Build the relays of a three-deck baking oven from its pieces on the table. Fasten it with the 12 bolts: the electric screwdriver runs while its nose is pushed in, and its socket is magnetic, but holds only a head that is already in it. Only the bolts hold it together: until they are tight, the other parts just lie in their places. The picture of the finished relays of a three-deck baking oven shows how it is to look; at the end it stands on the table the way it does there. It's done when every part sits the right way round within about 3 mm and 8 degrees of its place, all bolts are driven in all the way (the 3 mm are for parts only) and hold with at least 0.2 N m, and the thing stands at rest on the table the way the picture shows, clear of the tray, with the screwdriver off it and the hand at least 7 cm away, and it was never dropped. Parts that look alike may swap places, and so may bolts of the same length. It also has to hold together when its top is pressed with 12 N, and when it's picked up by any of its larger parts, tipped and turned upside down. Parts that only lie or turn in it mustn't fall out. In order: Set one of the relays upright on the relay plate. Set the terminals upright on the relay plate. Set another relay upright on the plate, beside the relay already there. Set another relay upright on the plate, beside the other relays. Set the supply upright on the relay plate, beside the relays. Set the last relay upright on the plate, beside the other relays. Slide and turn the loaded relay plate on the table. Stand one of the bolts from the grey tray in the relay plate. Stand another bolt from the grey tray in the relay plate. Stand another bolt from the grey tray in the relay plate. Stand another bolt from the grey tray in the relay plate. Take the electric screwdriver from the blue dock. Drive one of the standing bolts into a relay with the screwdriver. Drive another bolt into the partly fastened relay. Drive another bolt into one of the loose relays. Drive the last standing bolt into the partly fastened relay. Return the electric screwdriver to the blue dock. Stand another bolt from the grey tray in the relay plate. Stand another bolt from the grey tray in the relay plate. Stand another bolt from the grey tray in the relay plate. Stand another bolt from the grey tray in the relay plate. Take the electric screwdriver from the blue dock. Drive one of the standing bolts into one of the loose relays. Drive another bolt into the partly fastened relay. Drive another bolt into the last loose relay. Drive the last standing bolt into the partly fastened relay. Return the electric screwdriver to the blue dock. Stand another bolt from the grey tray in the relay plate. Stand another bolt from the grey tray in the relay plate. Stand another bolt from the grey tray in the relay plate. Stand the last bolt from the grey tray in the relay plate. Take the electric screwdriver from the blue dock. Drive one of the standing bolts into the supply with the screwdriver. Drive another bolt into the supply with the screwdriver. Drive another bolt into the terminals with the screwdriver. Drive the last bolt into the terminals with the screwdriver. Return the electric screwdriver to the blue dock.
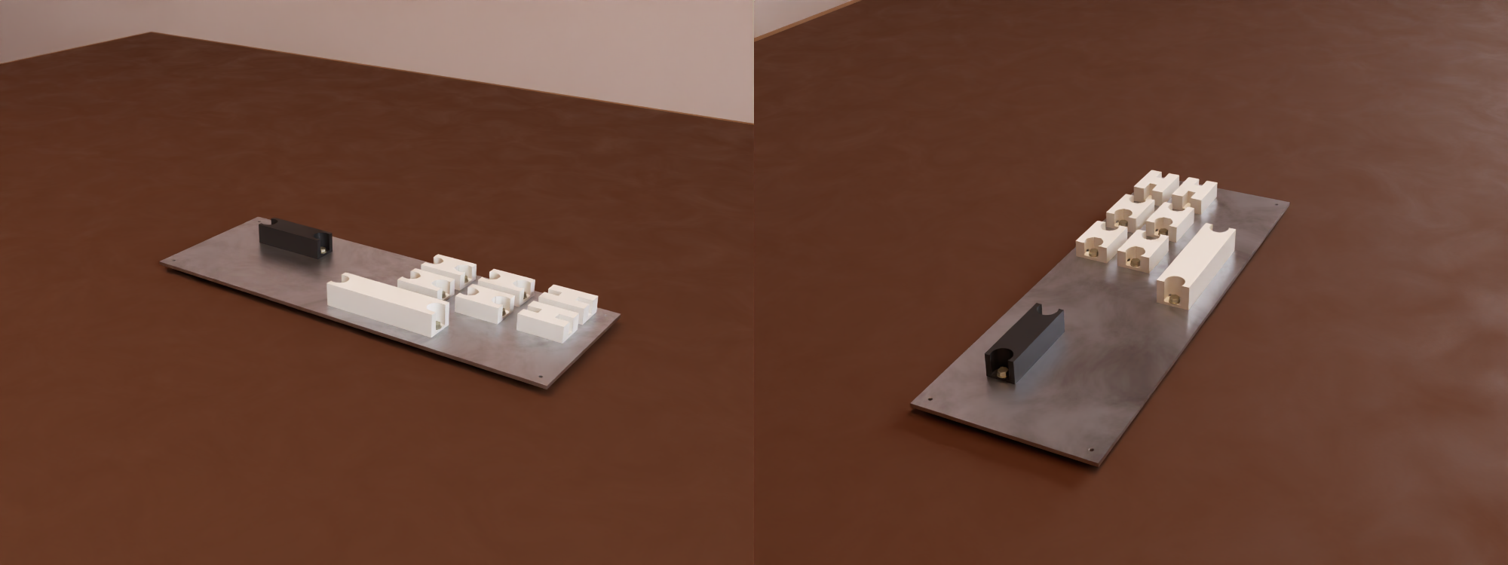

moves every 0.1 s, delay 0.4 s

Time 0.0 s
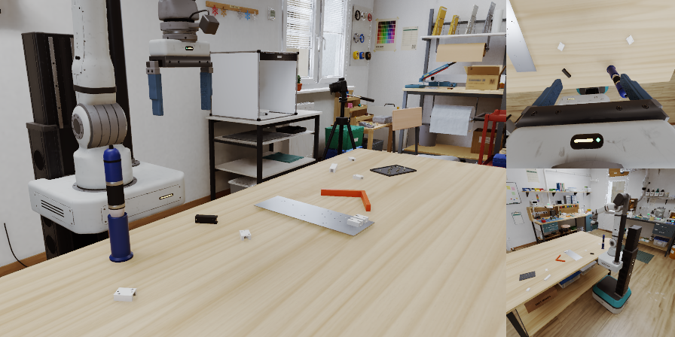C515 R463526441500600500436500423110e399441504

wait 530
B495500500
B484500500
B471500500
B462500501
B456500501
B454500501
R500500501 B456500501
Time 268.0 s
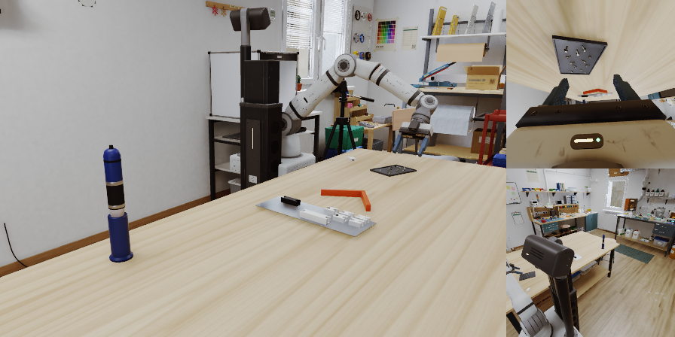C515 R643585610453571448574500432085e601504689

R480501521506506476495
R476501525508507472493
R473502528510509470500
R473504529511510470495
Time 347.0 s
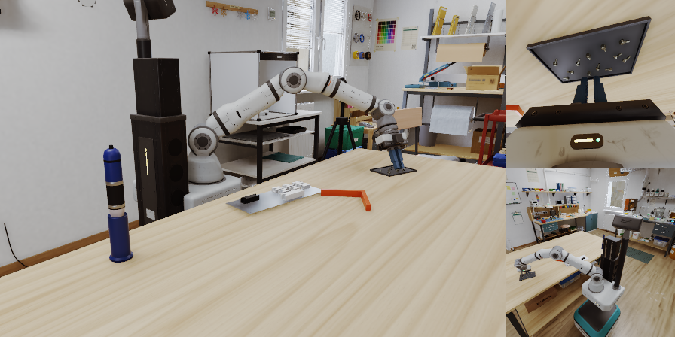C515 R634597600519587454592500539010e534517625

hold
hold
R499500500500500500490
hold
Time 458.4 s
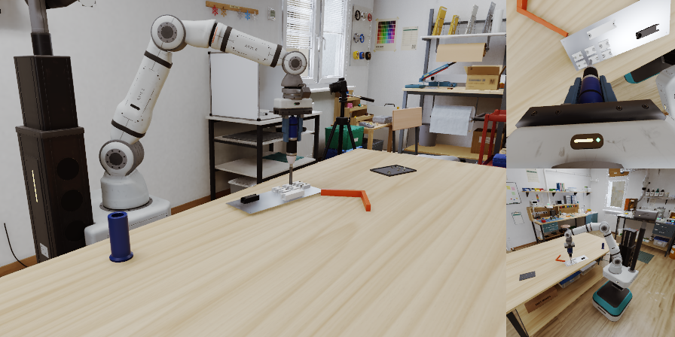C515 R528561551500600500408500462033e437482552

hold
R501504500
hold
hold
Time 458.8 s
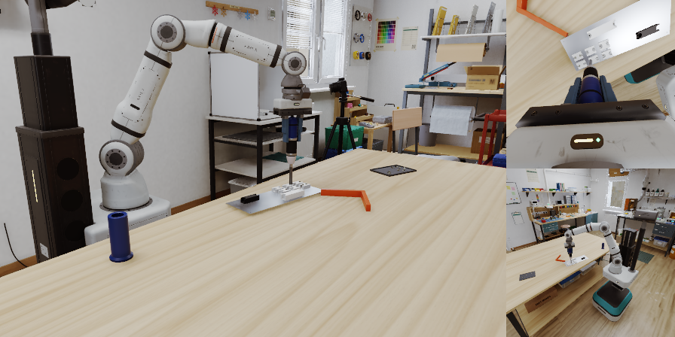C515 R528562551500600500408500462033e437482552

hold
hold
R500504500
hold
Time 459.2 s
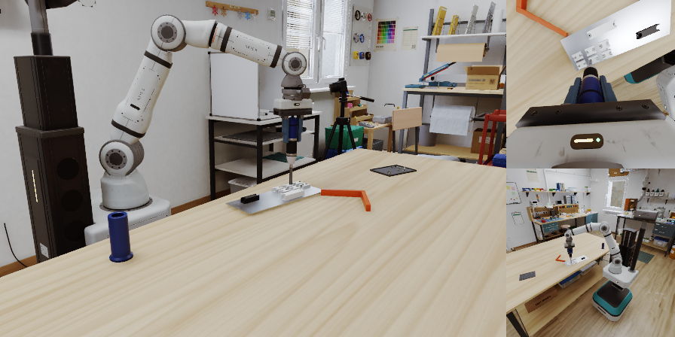C515 R528562551500600500408500462033e437482552

hold
hold
R501504500
hold
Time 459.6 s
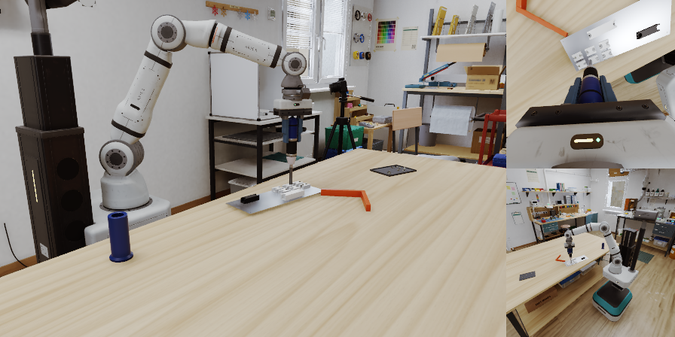C515 R528562551500600500408500462033e437482552

hold
hold
hold
R501504500
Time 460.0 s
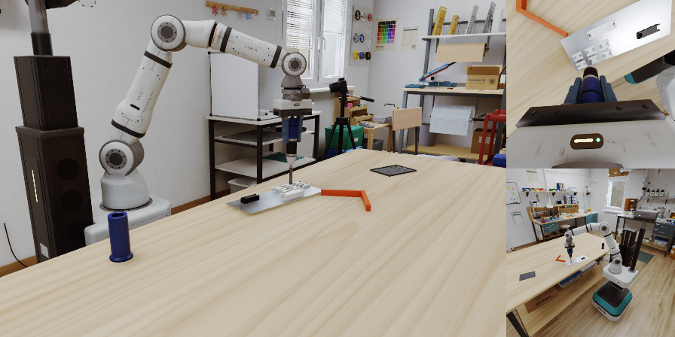C515 R528562551500600500408500462033e437482552

hold
hold
hold
hold
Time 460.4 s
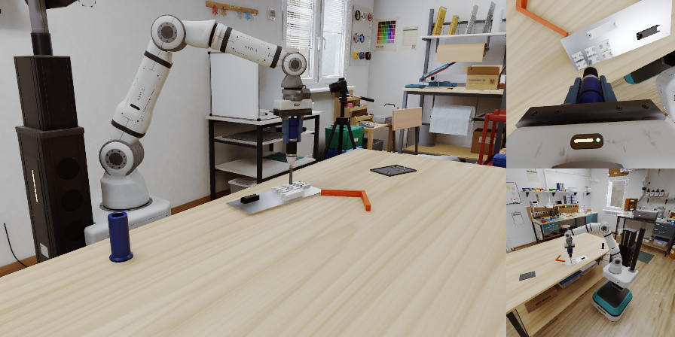C515 R528562551500600500408500461033e437482552

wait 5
R500503500
R500501500
R501499500
R503500502499500501500
R505501505498500503500
R509501507496500505500
R512501508495500506500
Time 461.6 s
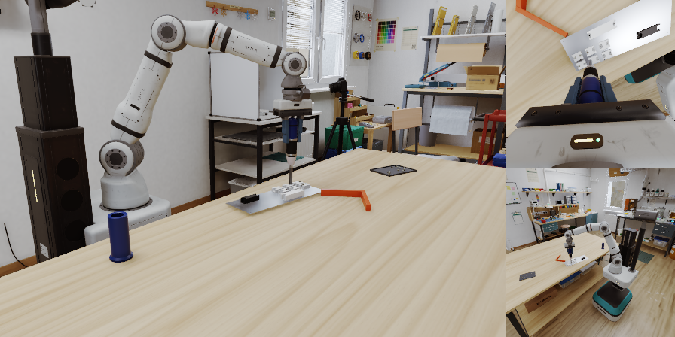C515 R528562551500600500408500462033e437482552

R513502510493500508500
R514503511492500508500
R514504511492500508500
R514505510492500508500
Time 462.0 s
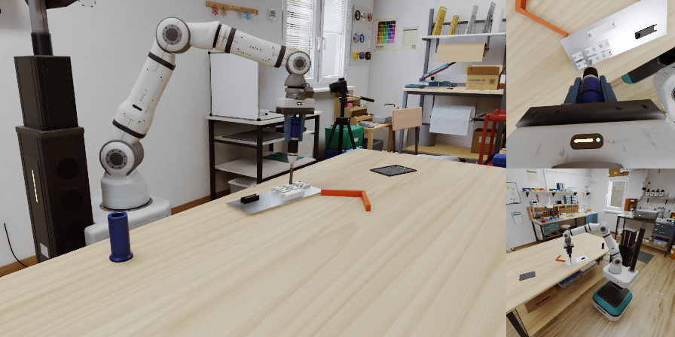C515 R530562553495600496408494462033e441484553

R513505510492500508500
R512505510493500507500
R510505508494500506500
R507504506495500504500
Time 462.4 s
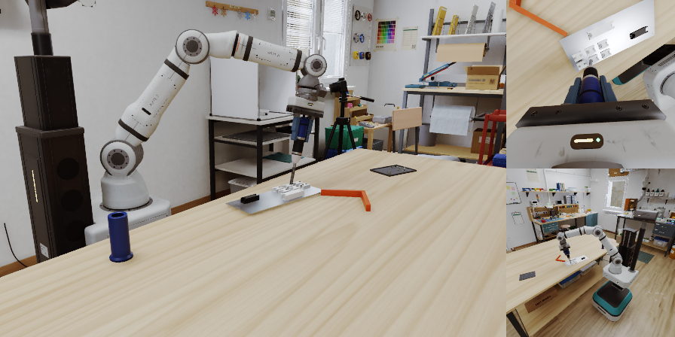C515 R535563557481597485410476463033e454492558

R504501503498500502500
R502496501
R502490501
R503487503
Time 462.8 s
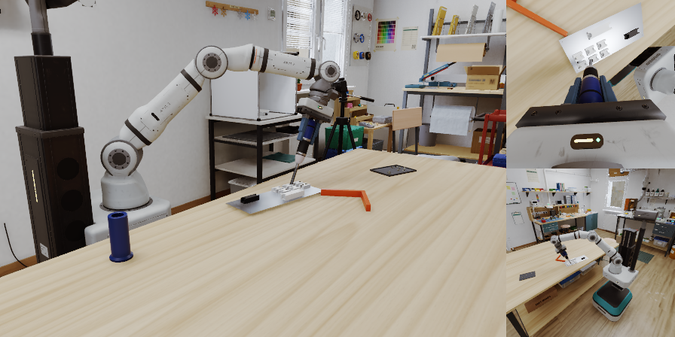C515 R540565561468591474414461467033e466503563

hold
hold
hold
R500498500
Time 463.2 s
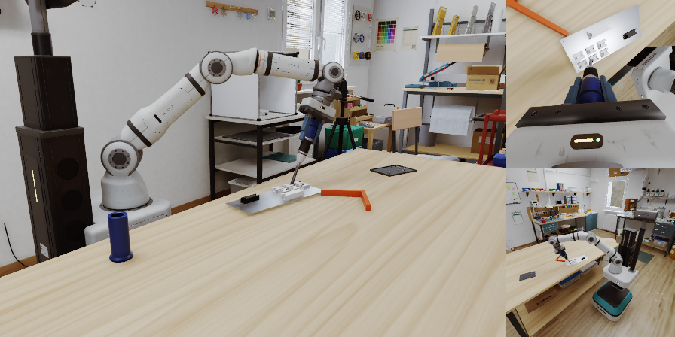C515 R541563562467590473415459468033e469506564

hold
hold
hold
hold
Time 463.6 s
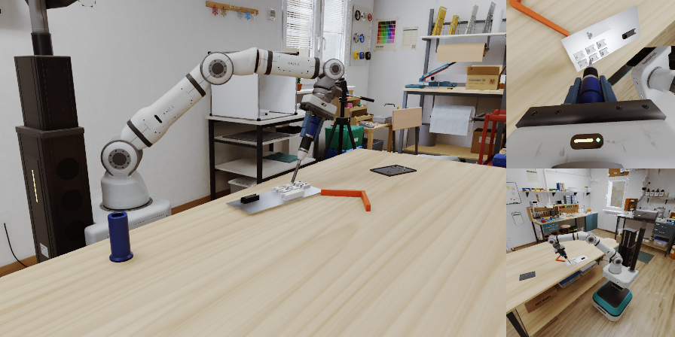C515 R542562563467590473415459468033e469506564

R499498499
R499496498501500499500
R498492495503500497500
R497488490506500493500
R496486483509500489500
R494484476513500484500
R494486473515500483500
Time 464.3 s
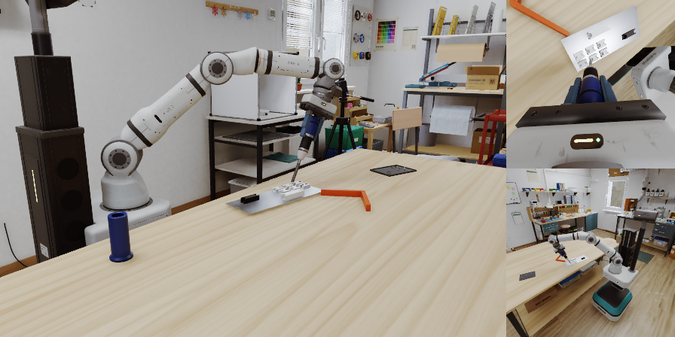C515 R542561562467591473415459468033e469506564

R494491476513500485500
R496498484509500489500
R497501491505500493500
R498500495503500497500
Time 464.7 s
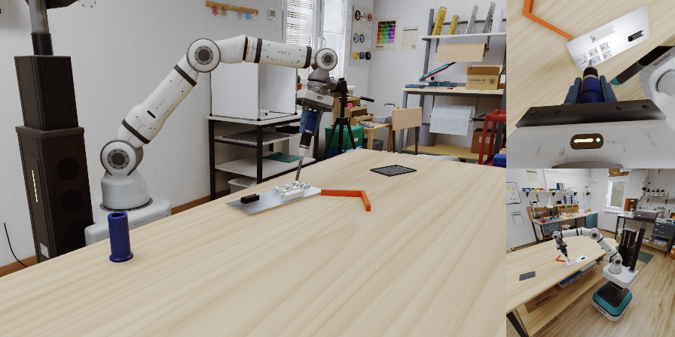C515 R540557556482597485410478463033e458495557

hold
hold
hold
hold
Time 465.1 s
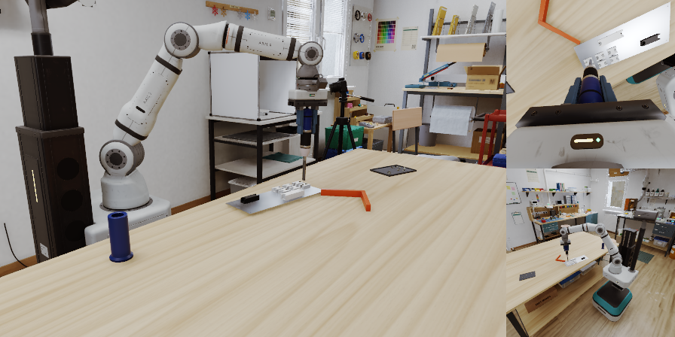C515 R538555548499600499408499462033e446486551

hold
hold
hold
hold
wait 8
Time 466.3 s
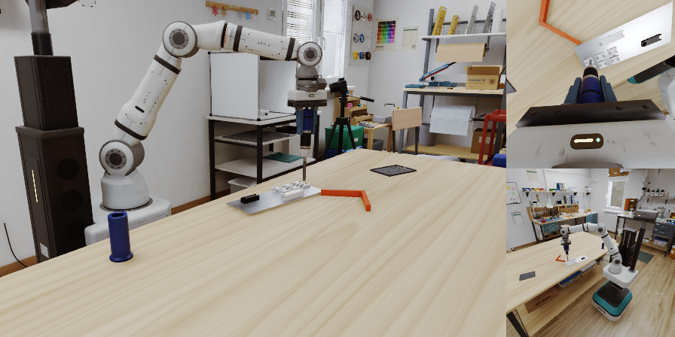C515 R538555548500600501408500462033e446486551

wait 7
R499499500
R498500501
R498502502
R498504503
R498505503
R499504501
R500502500
hold
hold
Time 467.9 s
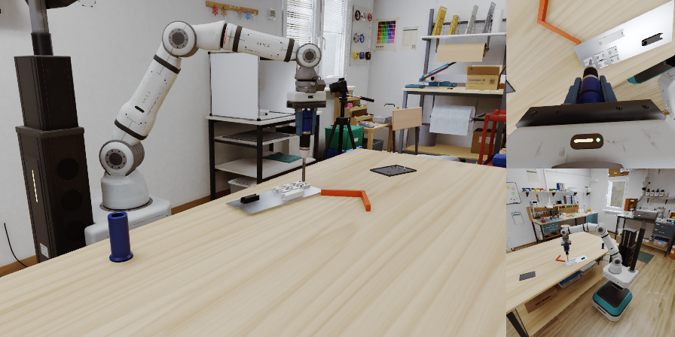C515 R538557548500600501408500462033e445486551

hold
hold
hold
hold
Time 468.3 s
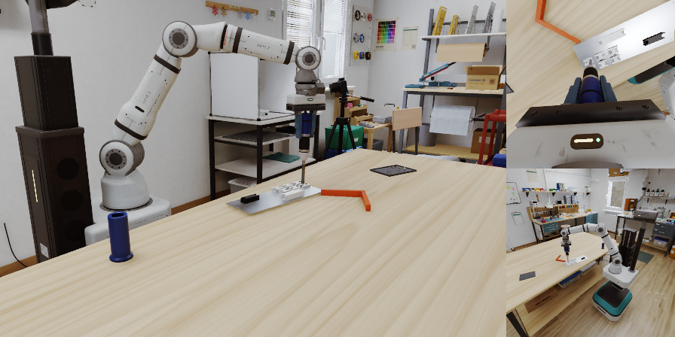C515 R537558549500600501408500462033e445486551

R499500500
R499501501
R499502501
R499501500500498500500
R499501500500487500500
R500501500500474500500
R500500500500463500500
R500500500500457500500
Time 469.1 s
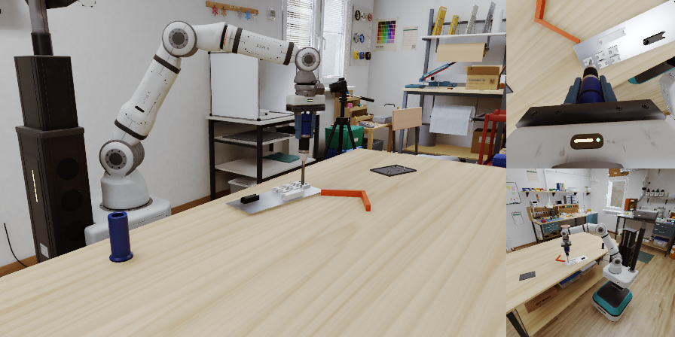C515 R537559549500600500408500462033e445486551

R500501500500458500500
R500500500500465500500
R500500500500488500500
R500500500500514500500
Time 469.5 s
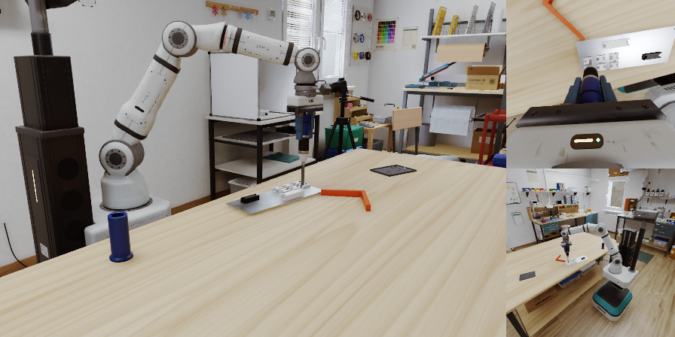C515 R537559549500600500425500434033e445486551

R500500500500533500500
R500500500500543500500
R500500500500543500500
R500500500500538500500
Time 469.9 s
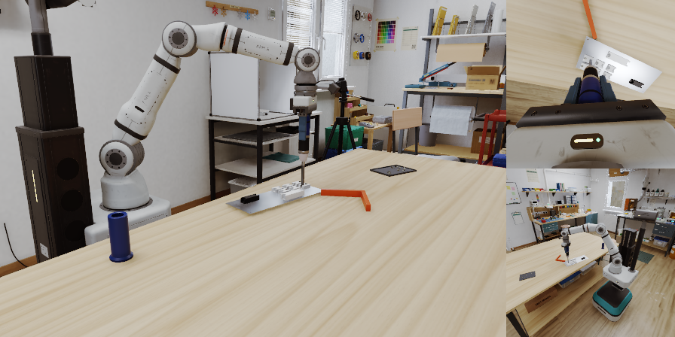C515 R537559549500600500461500408033e445486551

R500501500500525500500
R500501500500511500500
hold
hold
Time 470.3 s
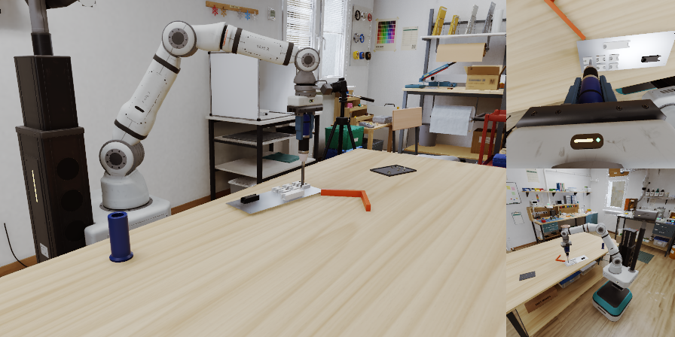C515 R537559549500600500419500442033e445486551

hold
hold
hold
R500500500
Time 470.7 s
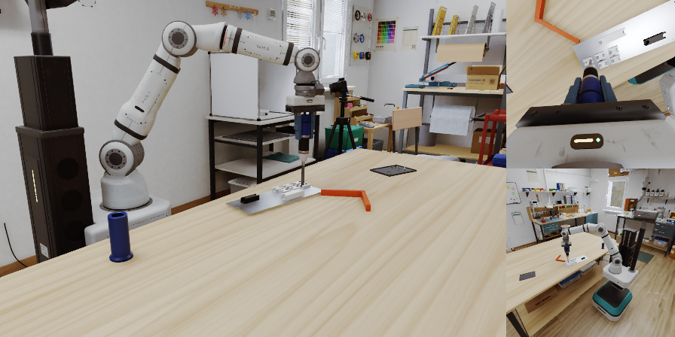C515 R537559549500600500408500462033e445486551

R500495500
R500490500
R499488500
R498490500
R494492499
R489493498
R482494497
R477496496
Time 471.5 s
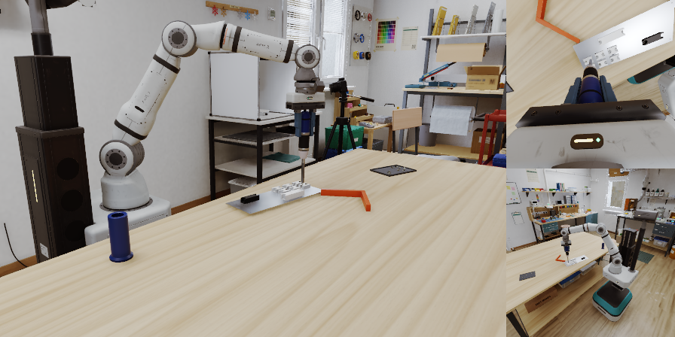C515 R537557549500600500408500462033e445486551

R476499496
R479501497
R486503498
R492503499
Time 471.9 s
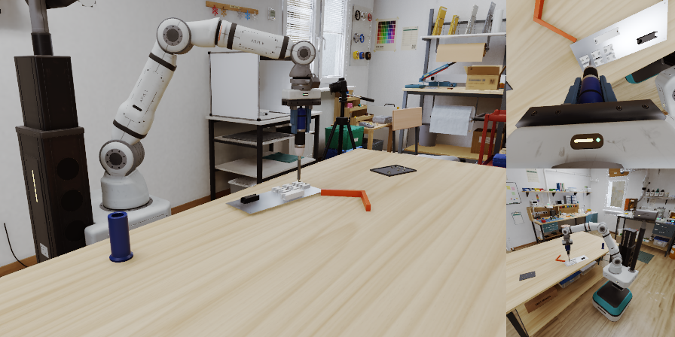C515 R533554548500600500408500461033e440483551

R497502500
R499500500
hold
hold
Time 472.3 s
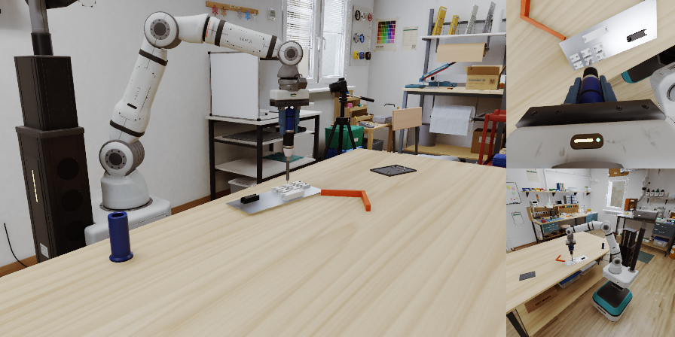C515 R524555547500600500408500462033e432480551

hold
hold
hold
hold
hold
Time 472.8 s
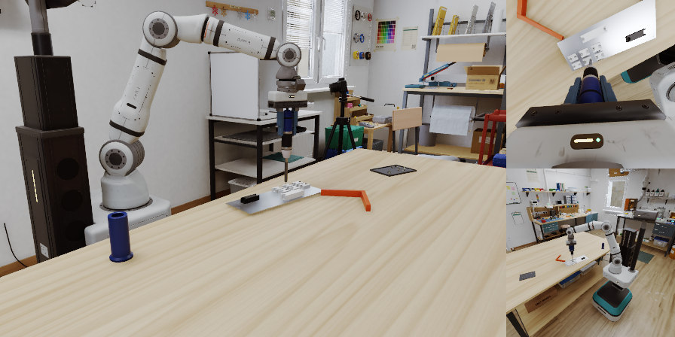C515 R524556547500600500408500461033e432479551

hold
hold
hold
hold
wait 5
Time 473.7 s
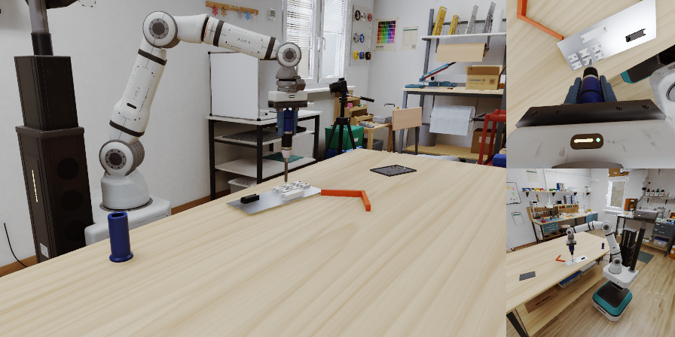C515 R524556547500600500408500461033e432479551

hold
hold
hold
hold
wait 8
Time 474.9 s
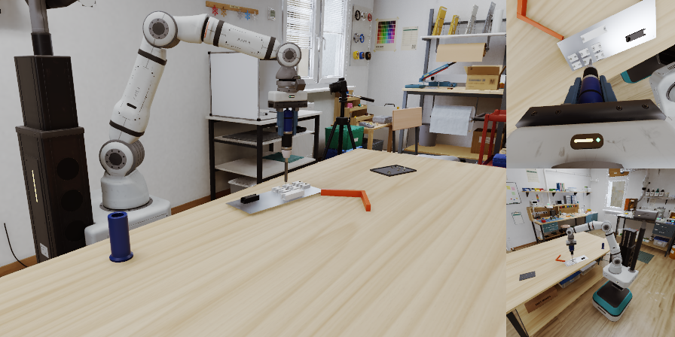C515 R524556547500600500408500461033e432479551

hold
R499500500
R499502500
R499503501
R499504501
R500504501
R500504500
R500504500
